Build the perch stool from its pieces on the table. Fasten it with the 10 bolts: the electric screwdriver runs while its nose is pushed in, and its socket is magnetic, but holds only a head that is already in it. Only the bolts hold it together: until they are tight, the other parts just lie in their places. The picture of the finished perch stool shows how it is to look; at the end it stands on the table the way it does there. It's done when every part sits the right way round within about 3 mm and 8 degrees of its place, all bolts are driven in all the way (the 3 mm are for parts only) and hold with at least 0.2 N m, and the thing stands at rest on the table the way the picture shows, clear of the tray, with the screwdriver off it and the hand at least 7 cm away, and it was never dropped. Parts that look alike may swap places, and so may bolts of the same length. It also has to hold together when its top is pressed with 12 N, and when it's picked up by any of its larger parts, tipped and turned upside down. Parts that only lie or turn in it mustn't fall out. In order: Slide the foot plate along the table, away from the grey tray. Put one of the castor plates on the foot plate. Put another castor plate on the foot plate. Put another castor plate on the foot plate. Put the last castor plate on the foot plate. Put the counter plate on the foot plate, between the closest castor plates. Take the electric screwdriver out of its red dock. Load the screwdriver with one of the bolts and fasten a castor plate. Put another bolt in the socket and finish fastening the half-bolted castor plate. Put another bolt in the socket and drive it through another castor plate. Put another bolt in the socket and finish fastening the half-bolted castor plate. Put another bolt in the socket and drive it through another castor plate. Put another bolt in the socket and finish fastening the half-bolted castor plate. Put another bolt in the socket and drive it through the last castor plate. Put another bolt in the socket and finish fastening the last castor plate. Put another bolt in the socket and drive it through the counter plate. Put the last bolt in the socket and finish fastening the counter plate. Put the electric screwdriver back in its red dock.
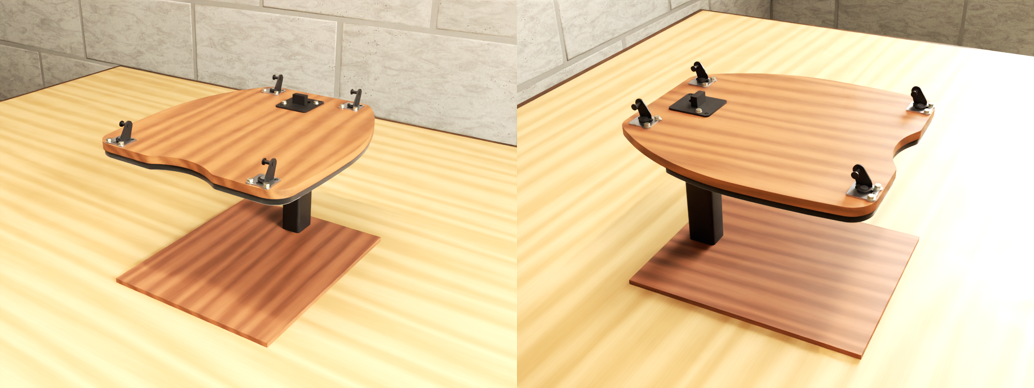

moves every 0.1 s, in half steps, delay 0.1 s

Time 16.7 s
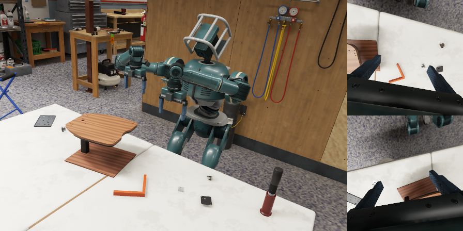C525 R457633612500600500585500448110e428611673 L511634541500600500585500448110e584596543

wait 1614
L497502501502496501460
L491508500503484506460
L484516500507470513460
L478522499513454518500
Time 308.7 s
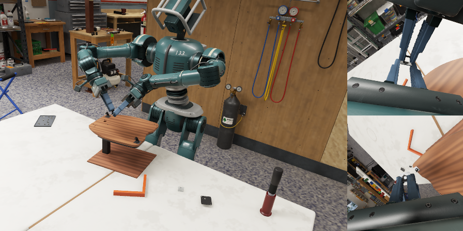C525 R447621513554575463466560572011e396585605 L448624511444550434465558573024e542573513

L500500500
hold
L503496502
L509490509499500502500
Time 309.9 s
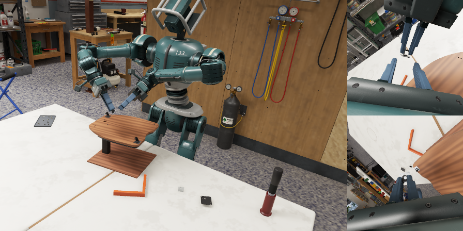C525 R447620513554575463466560572011e396585605 L454619518444550434465558573039e544570513

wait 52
L500500500500500500505
R504502505498494503500 L512502495504498500500
R510506510493488508500 L527502488512494502500
R522510519487480511500 L549504477521490503500e562498491
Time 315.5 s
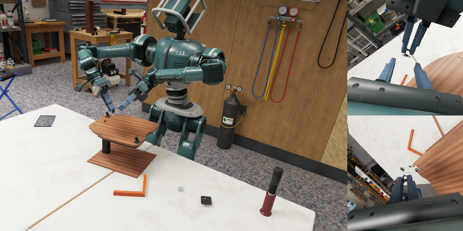C525 R447621513554576463463560571011e396585605 L456619517445551434464557574044e545570513

R528514527483472514500 L569504467530486503500
R533518535479462518500 L584508460535482503500
R537524537476454523500 L592512457539476503500e613506503
R541528541475450525500 L594522458540474502500
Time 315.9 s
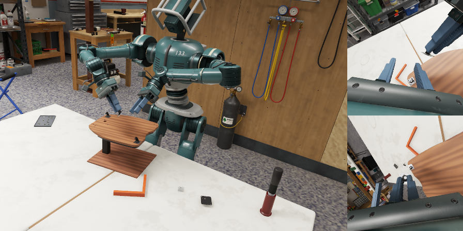C525 R453624519553577465442563551011e395586607 L471621510450563441454539580044e563571511

R545528546473448524500 L595534461540474502500
R547526547471446523500 L588552464538472501500e588522519
R547528547474446522500 L578568466538470498500
R543530547474446522500 L570584468536468497500
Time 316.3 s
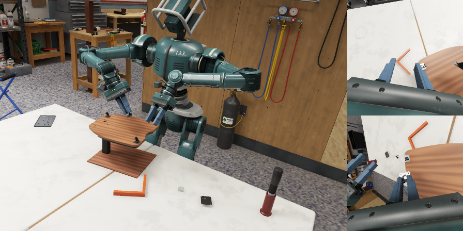C525 R463630529552580469419557511011e394589609 L490629502460578452438515577044e584575514

R542530548474446522500 L564596471534468496500
R542528548472446521500 L557596476534468496500
R545530548473444519500 L553592479533466493500e510522503
R545530546474444518500 L553592483532464492500
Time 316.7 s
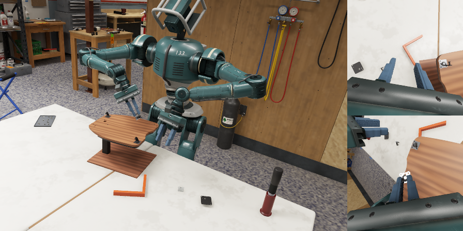C525 R472636539550582473415542468011e394591610 L503649497471590466422498562044e592581517

R547530547476444519500 L552594488531464490500
R545528546476446519500e507502488 L557594488529464489500
R544526545477448517500 L556594485527464488500
R538522539479452513500 L552592485525464489500
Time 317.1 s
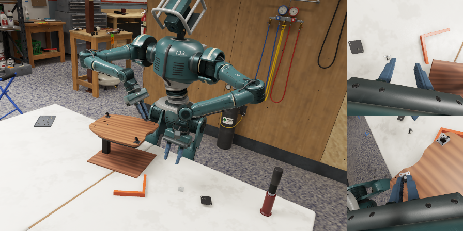C525 R481642549549584478432522430011e396593608 L515668494485597481408493538044e592587517

R532520536483458511500 L546588487523466488500
R529518530485464510500 L539574487518472487500e476524494
R523514524486472508500 L533558491515476490500
R519512520490478506500 L525542491511482492500
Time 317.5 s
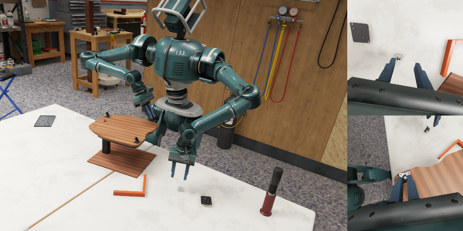C525 R488646556548586481454507412011e397594605 L524686491496600495401497515044e588593516

R515508515494482503500 L518530492508486493500
R510504508496488503500 L507516495505492496500
R504502505 L504508497
hold
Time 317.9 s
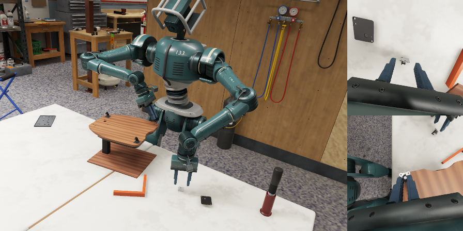C525 R491648558548586483464501407011e399595604 L527691490501600500400501506044e585596516

hold
hold
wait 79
R500504500
R499508502
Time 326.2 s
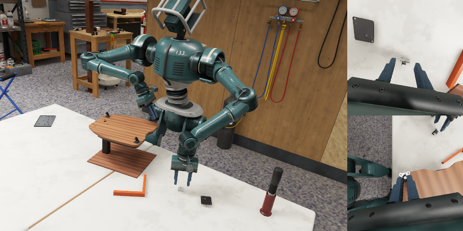C525 R491648559548586483464501407011e399595604 L527691490501600500400501506044e585596516

R500512500
R501514498
R501516498501500503500
R499516497
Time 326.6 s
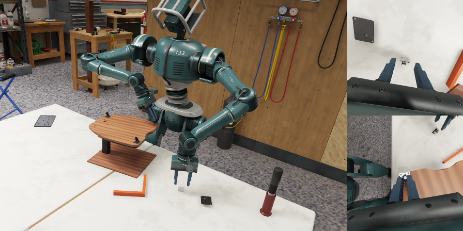C525 R491650558547586483464501407011e399596604 L527691490501600500400501506044e585596516

R499516497
R498514499
R500510500
R500508500
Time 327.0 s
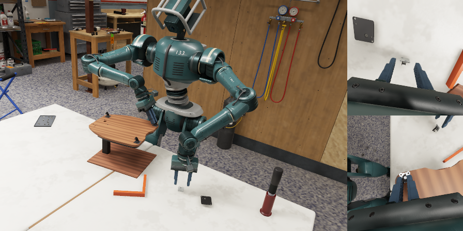C525 R491653558547587483464501407011e399598603 L527691490501600500400501506044e585596516

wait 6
R500504500
R500502500500500500500
R500502500500500500515
hold
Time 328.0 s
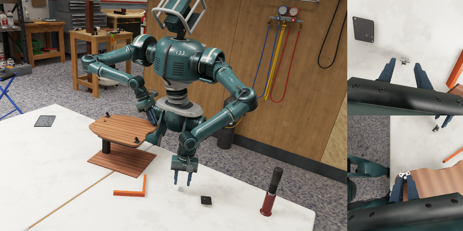C525 R491654558547587482464501407011e399598604 L527691490501600500400501506044e585596516

hold
hold
R500494500
R499486502
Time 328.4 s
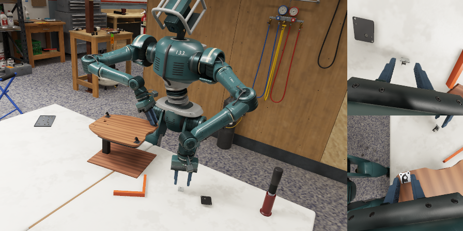C525 R491654558547587483464501407026e399598604 L527691490501600500400501506044e585596516

R496476503
R495468502
R496464500
R496464500e496474500
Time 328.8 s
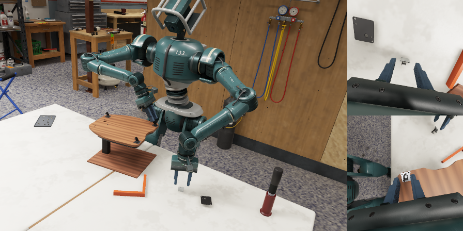C525 R490648558547587482464501407026e399596604 L527691490501600500400501506044e585596516

R496470500
R497478501
R499484502
hold
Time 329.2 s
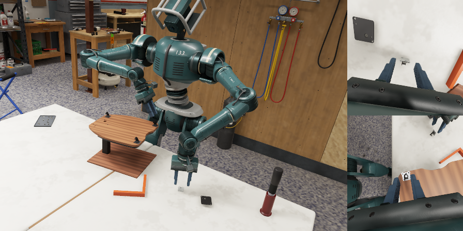C525 R489643558547587482464501407026e398592604 L527691490501600500400501506044e585596516

R500498500
hold
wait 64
L501504503
L501512503
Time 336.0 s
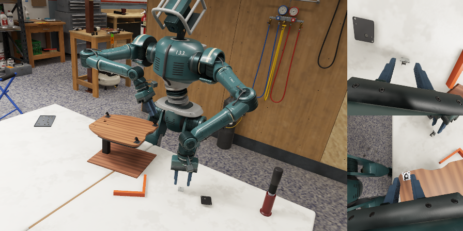C525 R489642558547587483464501407026e398591604 L527691490501600500400501506044e585596516

L501522503
L498530499
L498534499
L500530500
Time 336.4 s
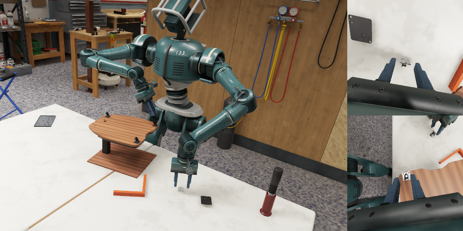C525 R489642558547587483464501407026e398591604 L528695490501600500400501506044e584598516

L503524499
L501518498
L499512497
hold
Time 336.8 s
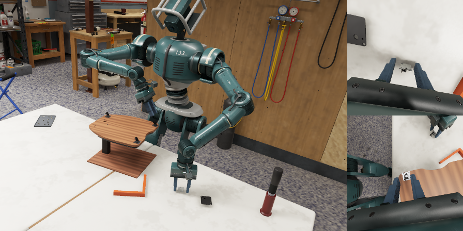C525 R489642558547587483464501407026e398591604 L528701490501600500400501506044e582601516

hold
hold
L500500500500500500472
hold
hold
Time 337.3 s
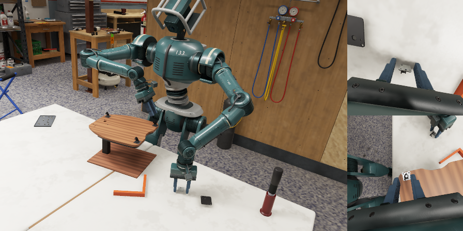C525 R489642558547587483464501407026e398591604 L528702490501600500400501506038e582601516

hold
hold
hold
L502494501
L502482501
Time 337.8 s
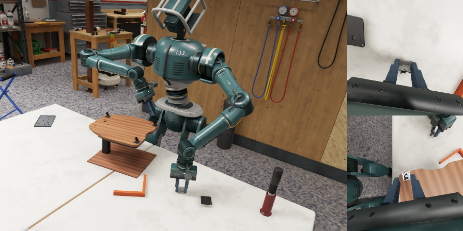C525 R489642558547587483464501407026e398591604 L528702490501600500400501506027e582601516

L501470498
L499464502
L499466502
L500474500e504482497
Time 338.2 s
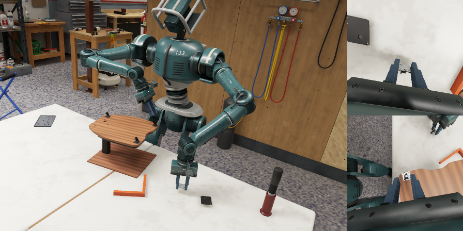C525 R489642558547587483464501407026e398591604 L528696490500600500400500506027e584599516

L498484499
hold
hold
hold
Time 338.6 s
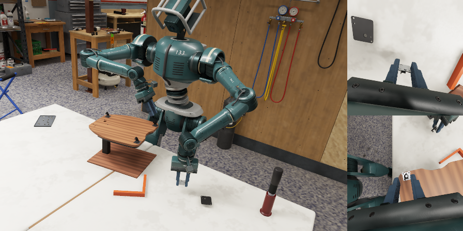C525 R489642558547587483464501407026e398591604 L528693490501600500400501506027e585596516

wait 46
R499500497 L497496501
R495494493498504499500 L486486504501496503500
R490488485496508500500 L474470510504492505500
R483484477493512501500 L457452515505488507500
R478480470489514499500 L443436521506486510500
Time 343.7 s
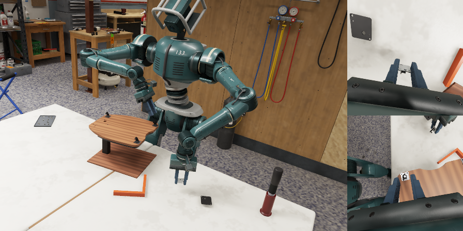C525 R488641557546586480461500408026e397590605 L525690491499600501400499504027e585595516

R471474461488518498500 L435428523509484512500
R465470456486520497500 L430428523510482510500
R461466451484522496500 L425422525512480511500
R459464450484524496500 L423418524512480511500
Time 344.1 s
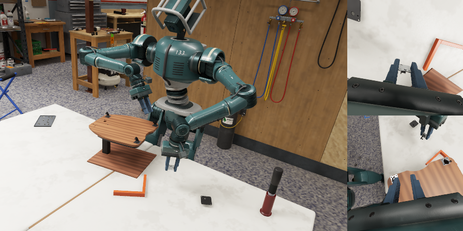C525 R483636549544583467450493414026e395589608 L512675495491599506401491492027e583592514

R456462451484524496500e489486519 L423416524512480511500
R455462450482524495500 L423416524512480511500
R456466451482524495500 L427420528512482511500
R458468452482524495500 L426416530512482511500e465472492
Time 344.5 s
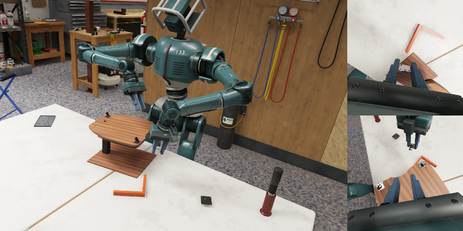C525 R474628539540577451436485425026e393587612 L496658500481597512404485476027e577587512

R463468455485520494500 L427416528513482510500
R468472459487518495500 L429418525513480510500
R476476466487516495500 L433424522513482510500
R480476470487514495500 L439430519513484510500
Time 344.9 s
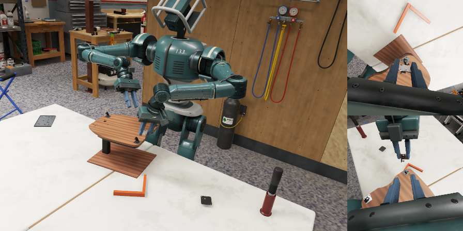C525 R466622529535569437425481437026e392587615 L480641506472594518410481462027e569582511

R481480473491510495500 L445442517511488509500
R483486477493508496500 L452456517509490505500
R486488483495508497500 L463468514507492504500
R490490490495506497500 L474476510505494503500
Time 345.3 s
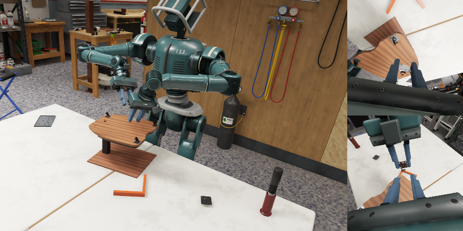C525 R462617523532563429419479445026e391588615 L469628510465591522415480452027e562578510

L487486507
hold
hold
hold
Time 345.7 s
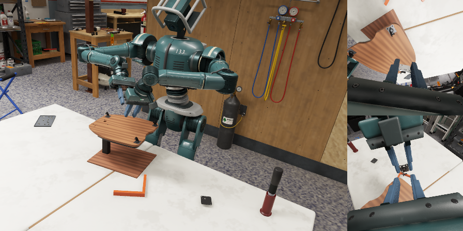C525 R460616522530561427417479448026e391588615 L465625511464590523417480449027e560577510

R500500500
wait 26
R501504494
R504508489
R508516482
R512522479
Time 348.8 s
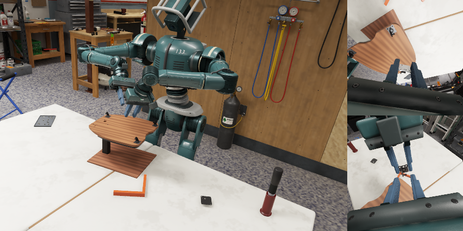C525 R461617521530561427417479448026e392589614 L465625511464590523417480449027e560577510

R512524479
R510522483
R506516485
R506510490
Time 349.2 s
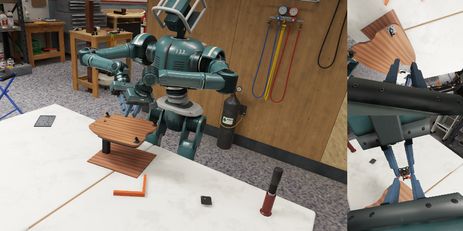C525 R463622516530562427417479448026e394592610 L465625511464590523417480449027e560577510

R502504492
hold
R500500500
R501500503500500500474
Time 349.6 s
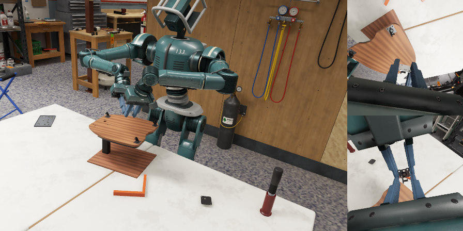C525 R464623515530561427417479448026e395593609 L465625511464590523417480449027e560577510

hold
R500500500
hold
hold
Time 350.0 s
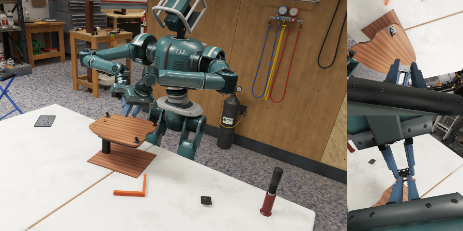C525 R464623515530561427417479448011e395593609 L465625511464590523416480449027e560577510

hold
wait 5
L500500500500498500515
hold
L500500500
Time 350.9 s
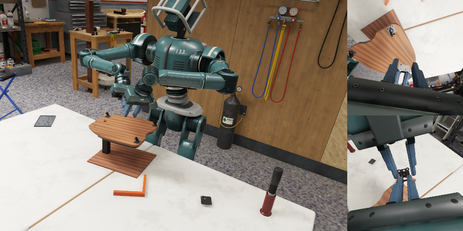C525 R464623515530561427417479448011e395593609 L465625511464590523417480448036e560577510

hold
L501496498
L506484497500502500500
L512470495
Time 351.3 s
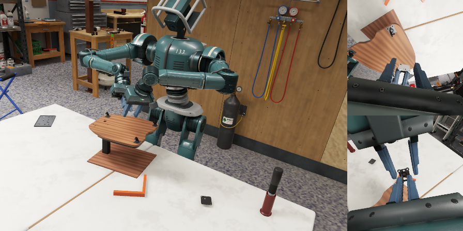C525 R464623515530561427417479448011e395593609 L465624511464590523417480448042e560577510

L516462493
L514464492
L511472492
L508482493
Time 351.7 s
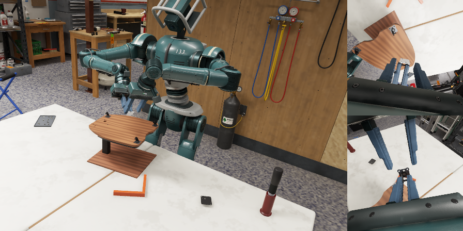C525 R464623515530561427417479448011e395593609 L468617509464590523417479449042e562575510

hold
hold
L500500500
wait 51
R496502503501500503500 L508506498497504501524
R490506506505498507500 L522518494493514501500
